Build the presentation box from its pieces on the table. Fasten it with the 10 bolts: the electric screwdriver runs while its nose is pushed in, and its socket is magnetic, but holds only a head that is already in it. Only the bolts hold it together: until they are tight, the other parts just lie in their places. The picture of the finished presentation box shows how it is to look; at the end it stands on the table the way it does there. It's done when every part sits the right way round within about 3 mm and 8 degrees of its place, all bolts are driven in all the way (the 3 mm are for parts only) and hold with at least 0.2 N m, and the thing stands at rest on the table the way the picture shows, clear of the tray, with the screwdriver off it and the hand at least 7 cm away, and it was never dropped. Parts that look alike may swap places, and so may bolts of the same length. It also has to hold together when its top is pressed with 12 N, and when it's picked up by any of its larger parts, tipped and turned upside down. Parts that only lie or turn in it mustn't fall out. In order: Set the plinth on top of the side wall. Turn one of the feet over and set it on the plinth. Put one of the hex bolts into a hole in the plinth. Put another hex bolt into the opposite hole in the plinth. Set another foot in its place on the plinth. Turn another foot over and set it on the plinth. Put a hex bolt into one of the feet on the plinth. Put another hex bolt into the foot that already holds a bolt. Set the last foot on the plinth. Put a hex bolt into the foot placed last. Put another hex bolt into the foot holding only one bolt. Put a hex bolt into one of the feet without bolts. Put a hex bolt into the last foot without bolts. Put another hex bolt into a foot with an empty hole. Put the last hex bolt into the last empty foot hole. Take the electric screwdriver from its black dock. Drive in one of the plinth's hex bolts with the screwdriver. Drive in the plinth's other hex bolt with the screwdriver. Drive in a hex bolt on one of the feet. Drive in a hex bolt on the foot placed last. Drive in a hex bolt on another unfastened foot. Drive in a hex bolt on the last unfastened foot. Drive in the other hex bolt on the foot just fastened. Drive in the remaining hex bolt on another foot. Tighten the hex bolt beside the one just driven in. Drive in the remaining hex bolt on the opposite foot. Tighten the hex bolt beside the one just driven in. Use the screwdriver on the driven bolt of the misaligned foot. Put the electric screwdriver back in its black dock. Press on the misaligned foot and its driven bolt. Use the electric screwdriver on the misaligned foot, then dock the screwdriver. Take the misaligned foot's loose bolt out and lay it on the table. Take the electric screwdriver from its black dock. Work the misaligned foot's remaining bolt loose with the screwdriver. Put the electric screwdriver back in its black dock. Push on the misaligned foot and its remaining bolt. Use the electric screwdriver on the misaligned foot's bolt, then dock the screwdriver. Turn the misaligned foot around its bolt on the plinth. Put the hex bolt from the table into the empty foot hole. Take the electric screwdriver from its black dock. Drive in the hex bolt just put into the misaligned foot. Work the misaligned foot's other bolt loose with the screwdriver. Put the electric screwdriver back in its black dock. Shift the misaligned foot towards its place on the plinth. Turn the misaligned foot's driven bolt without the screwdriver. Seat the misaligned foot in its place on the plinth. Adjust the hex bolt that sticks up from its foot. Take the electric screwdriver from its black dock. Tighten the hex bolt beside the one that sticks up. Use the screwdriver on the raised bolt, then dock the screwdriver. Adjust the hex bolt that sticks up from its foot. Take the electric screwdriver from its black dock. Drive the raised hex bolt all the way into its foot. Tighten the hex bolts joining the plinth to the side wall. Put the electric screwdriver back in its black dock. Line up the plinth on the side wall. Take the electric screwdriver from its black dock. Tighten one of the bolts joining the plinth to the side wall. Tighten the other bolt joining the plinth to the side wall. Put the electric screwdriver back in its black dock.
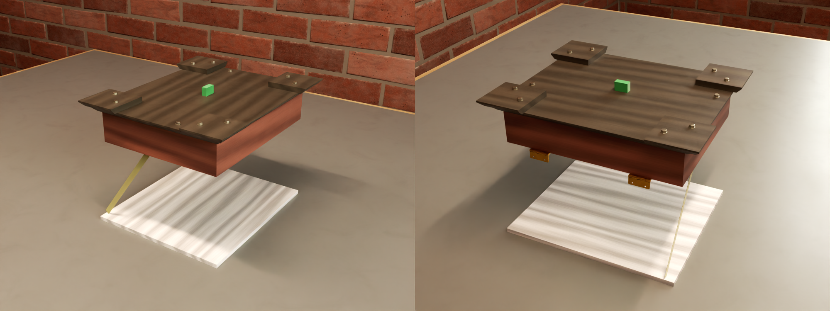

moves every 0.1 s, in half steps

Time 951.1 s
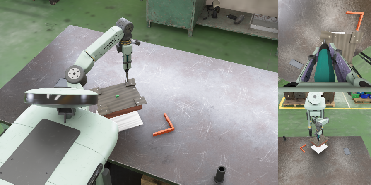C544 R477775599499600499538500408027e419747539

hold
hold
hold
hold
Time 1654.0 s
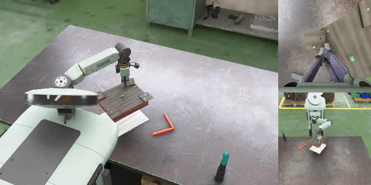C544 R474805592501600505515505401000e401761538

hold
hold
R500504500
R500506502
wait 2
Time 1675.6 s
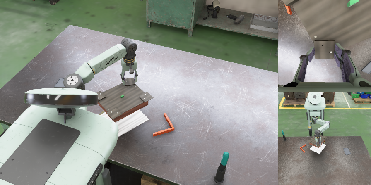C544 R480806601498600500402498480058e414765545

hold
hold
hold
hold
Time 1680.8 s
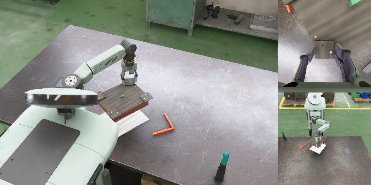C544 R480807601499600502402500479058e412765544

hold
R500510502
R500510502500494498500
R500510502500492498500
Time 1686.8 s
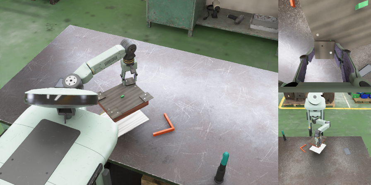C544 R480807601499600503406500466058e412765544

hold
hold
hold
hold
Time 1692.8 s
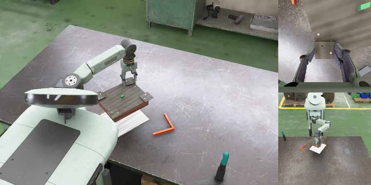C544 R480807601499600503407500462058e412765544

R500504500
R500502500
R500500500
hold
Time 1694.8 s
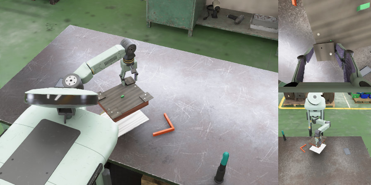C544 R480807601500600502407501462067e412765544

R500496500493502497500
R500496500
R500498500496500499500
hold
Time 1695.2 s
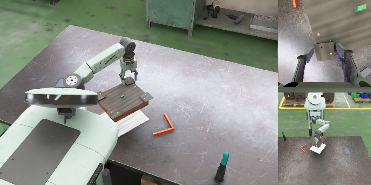C544 R480806601501600498407500463067e413765544

hold
hold
hold
hold
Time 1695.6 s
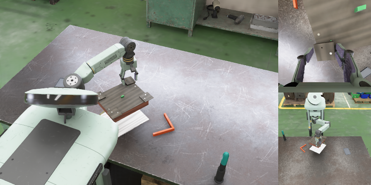C544 R480806601501600498407500463067e413765545

hold
hold
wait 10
R500498502498488513500
R503496506494472534478
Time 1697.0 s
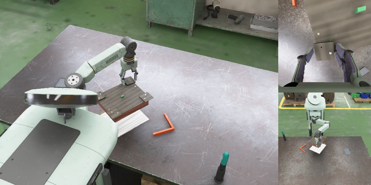C544 R480806602496600497410495458067e415765545

R505494505494472536500
R504494501
hold
R498498500
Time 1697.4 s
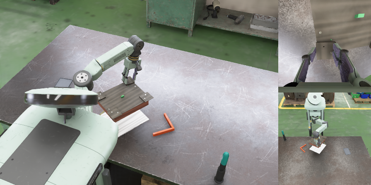C544 R480805602483598494416482449050e425762546

R502500502500500500500
hold
R500500500500500500504
hold
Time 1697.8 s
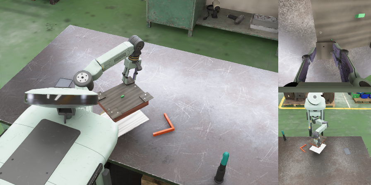C544 R480805602483598494416482449050e426762546

hold
hold
hold
hold
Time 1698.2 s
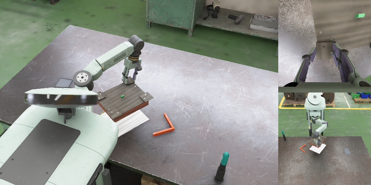C544 R480805602483598494416482449050e425762546

hold
hold
hold
hold
hold
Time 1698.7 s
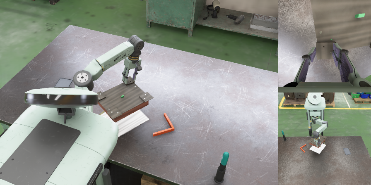C544 R480805602483598494416482449050e425762546

hold
hold
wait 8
R500500500500494500500
R498500500500488500500
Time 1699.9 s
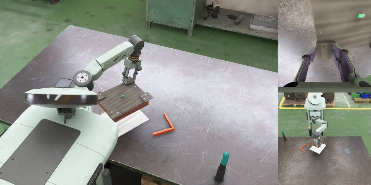C544 R480805602483598494416482448050e426762546

R498500502500486500500
R498500502500484500500
R500500502500484500500
R498500502500484500500
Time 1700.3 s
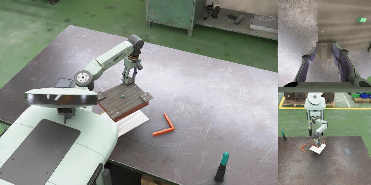C544 R480805603484598492423482439050e426762546

R498500502500488500500
hold
hold
hold
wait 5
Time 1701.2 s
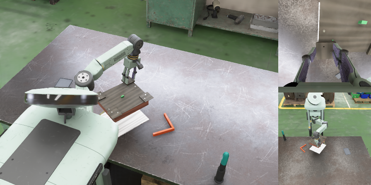C544 R480805603484598491426482435050e426762546

R500500502500494500500
R498500502500486500500
R498500502500484500500
R498500502500484500500
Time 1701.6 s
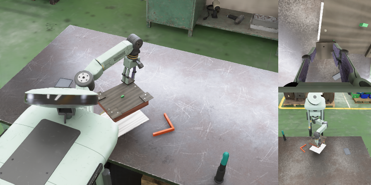C544 R480805603485598490432482429050e427762546

R498500502500484500500
R498500502500486500500
R500500502500490500500
hold
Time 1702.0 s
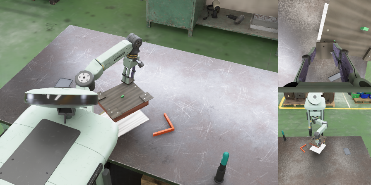C544 R480805604486598488439482423050e427762547

hold
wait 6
R498498500500494500500
R498498500500486500500
R498500502500484500500
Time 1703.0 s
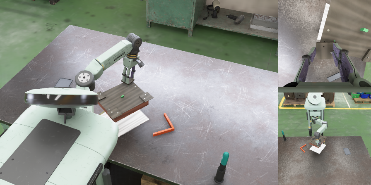C544 R479805604487598488442482420050e427762547

R498500502500484500500
R498500502500484500500
R498500502500484500500
hold
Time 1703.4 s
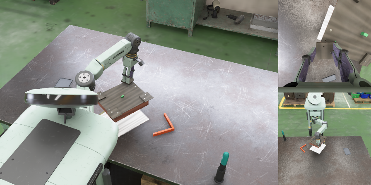C544 R479805604488598486452482414050e428762547

R500500500500502500500
R500500500500504500500
hold
R500500500
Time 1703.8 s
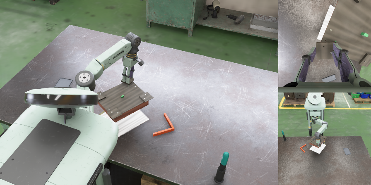C544 R479805604488598486451482415050e428762547

hold
hold
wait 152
R502498500500504500500
R502498498500508500500
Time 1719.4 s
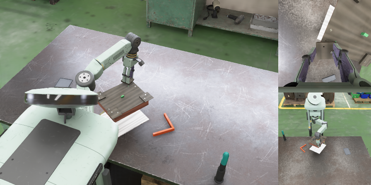C544 R479805604488598486451482415050e428762547

R504498497500512500500
R505500495498518500500
R507500495498522500500
R507500495498524500500
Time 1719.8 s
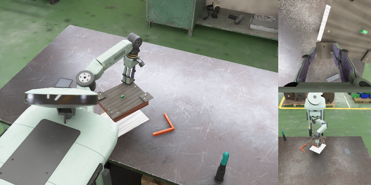C544 R480805604486598487441481422050e428762547

R506500497500524500500
R505500495498524500500
R505500495498522500500
R500500500500498500500
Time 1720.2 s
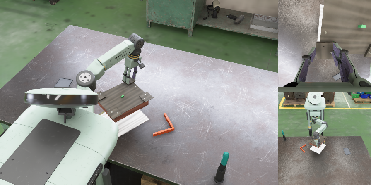C544 R481805603484598488429481433050e429762547

hold
hold
hold
hold
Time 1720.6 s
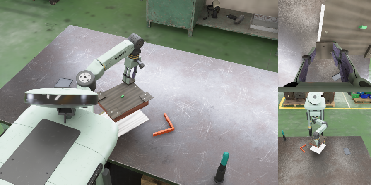C544 R481805603485598488432481429050e429762547

hold
hold
hold
hold
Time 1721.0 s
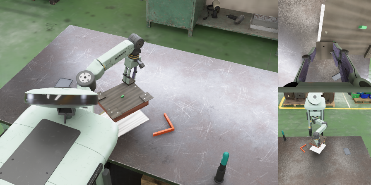C544 R481805603485598488432481429050e429762547

hold
hold
R500500500500502500500
R500500500500504500500
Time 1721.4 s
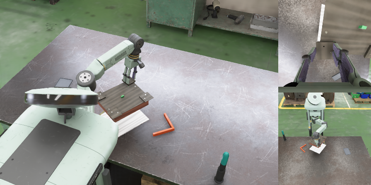C544 R481805603485598488432481430050e429762547

R502500500500508500500
R504500497500512500500
R506500497498516500500
R503500495498518500500
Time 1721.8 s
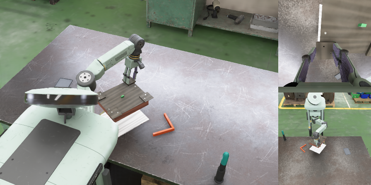C544 R482805603484598489426481435050e429762547

R504500497498514500500
R502500498500508500500
R502500500500504500500
hold
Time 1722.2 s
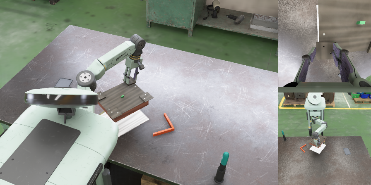C544 R482805602483598490422480441050e429762547

hold
hold
hold
hold
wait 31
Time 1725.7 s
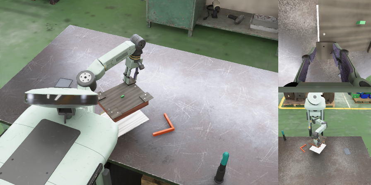C544 R482805602483598490422480441050e429762547

hold
hold
hold
hold
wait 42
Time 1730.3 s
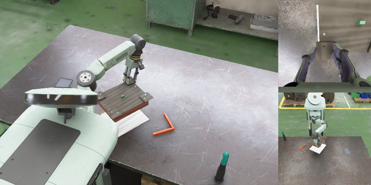C544 R482805602483598490422480441050e429762547

hold
hold
hold
hold
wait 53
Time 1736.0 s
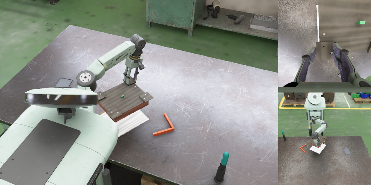C544 R482805602483598490422480441050e429762547

hold
hold
hold
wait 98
R500500500498500500500
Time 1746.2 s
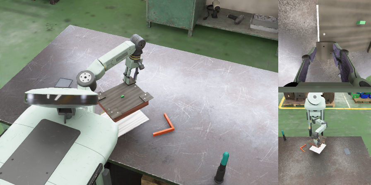C544 R482805602483598490422480441050e429762547

R500500500496498499500e504490497
hold
R500500500495498497500
R500502500495498497500e504498497
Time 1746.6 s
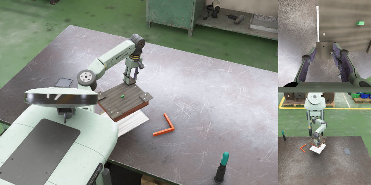C544 R482805602484598487422479441050e430761547

R500500500495498497500
R500500500
hold
R500504500
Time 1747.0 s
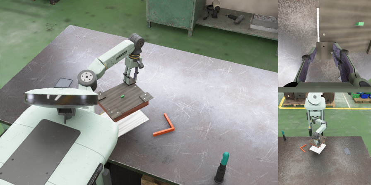C544 R482805602486598485422479441050e430761546

hold
R500502500
hold
R500502500
R500500500
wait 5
R500502500
hold
hold
hold
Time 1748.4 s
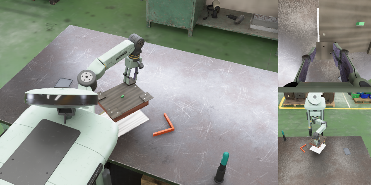C544 R482805602486598485422480441050e430761546

hold
hold
hold
hold
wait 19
